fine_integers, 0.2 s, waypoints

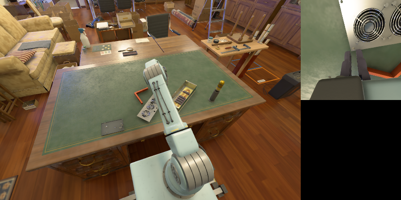R 708 -118 812, -14 -12 -98, -69 73 1, 12. Base. Camera 14 161 1524, 62 -20 -76, -30 -95 0
70809,-11769,81153,10955,-27583,844,1203,0,0,0

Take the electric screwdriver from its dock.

70839,-11674,84052,10975,-27646,922,1203,-1,68,0
